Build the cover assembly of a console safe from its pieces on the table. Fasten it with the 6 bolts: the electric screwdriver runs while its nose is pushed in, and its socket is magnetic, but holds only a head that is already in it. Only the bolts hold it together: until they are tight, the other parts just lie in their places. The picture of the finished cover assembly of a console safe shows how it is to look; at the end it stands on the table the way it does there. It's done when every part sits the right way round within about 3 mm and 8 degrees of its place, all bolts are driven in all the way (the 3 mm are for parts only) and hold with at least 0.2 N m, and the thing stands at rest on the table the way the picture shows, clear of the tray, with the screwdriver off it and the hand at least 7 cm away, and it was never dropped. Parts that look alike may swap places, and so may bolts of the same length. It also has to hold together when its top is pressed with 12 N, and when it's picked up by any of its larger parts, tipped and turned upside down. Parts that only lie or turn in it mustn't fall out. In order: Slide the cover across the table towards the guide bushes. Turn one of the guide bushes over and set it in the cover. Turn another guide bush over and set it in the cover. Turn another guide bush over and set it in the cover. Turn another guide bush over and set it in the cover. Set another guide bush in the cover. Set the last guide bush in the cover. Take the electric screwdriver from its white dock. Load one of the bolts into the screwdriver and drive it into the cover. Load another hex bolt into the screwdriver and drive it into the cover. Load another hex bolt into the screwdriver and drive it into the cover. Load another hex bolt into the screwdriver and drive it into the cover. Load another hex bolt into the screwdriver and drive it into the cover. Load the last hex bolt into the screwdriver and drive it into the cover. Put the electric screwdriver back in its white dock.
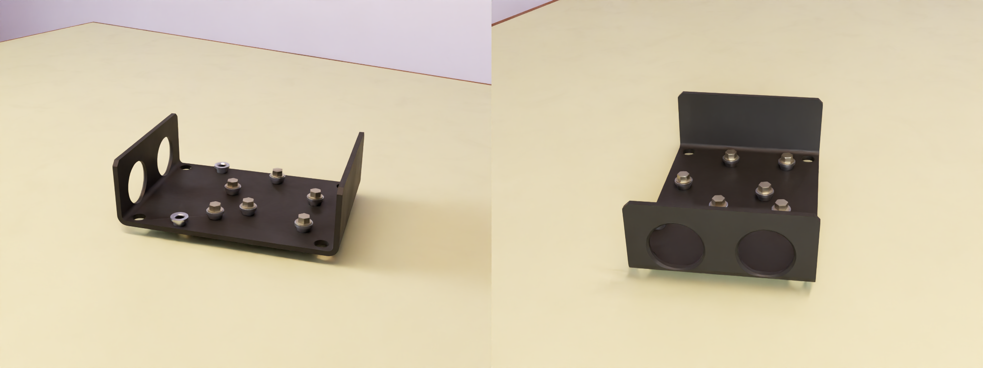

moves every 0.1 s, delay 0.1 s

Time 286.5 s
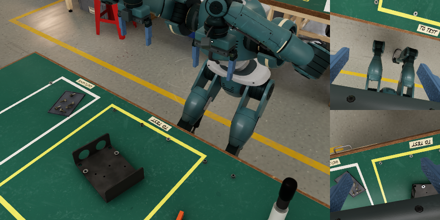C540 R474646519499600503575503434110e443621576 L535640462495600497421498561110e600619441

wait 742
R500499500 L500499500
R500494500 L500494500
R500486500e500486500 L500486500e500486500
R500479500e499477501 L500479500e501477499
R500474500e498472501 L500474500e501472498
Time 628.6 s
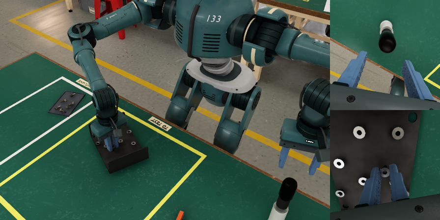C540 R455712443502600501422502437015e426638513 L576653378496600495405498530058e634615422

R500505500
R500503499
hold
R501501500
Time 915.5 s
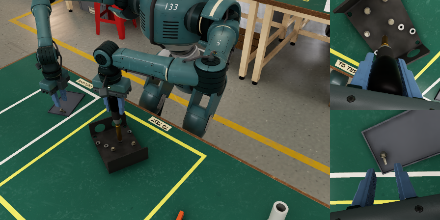C540 R393706501498600500548501587030e382614566 L456675457496600496405498531036e529621429

hold
L501504500
hold
R500500500
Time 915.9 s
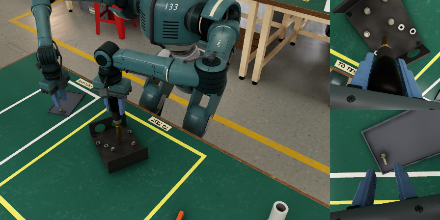C540 R393706501498600500548501587030e382614566 L457675457496600496405498530036e529621429

hold
hold
hold
hold
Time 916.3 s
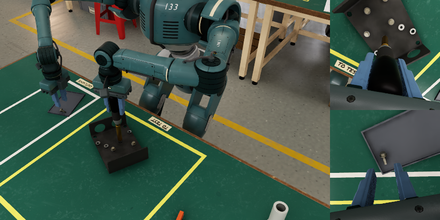C540 R393706501498600500548501588030e382614566 L457675457496600496405497530036e529621429

hold
hold
hold
hold
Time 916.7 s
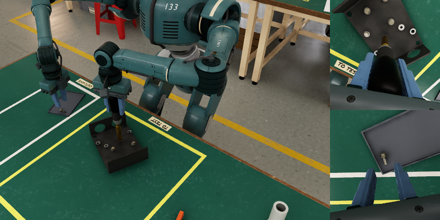C540 R393706501498600500548501587030e382614566 L457675457496600496405497530036e529621429

hold
hold
hold
hold
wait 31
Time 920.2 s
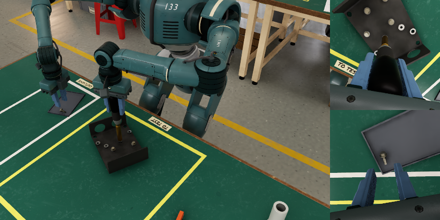C540 R393706501498600500548501587030e382614566 L457675457496600496405497530036e529621429

hold
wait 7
L500504499
L500505499
hold
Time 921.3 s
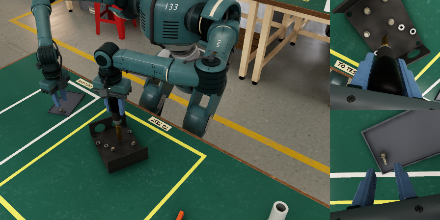C540 R393706501498600500548501587030e382614566 L457676457496600496405498530036e529621429

L501505500
hold
hold
hold
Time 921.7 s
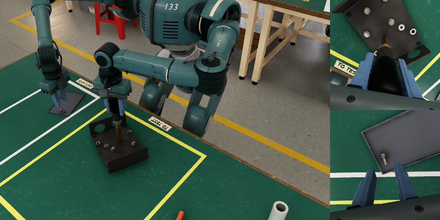C540 R393706501498600500548501587030e382614566 L457676457496600495405497530036e529621429

hold
hold
R500500500500500500480 L500504499
R500503500 L500505499
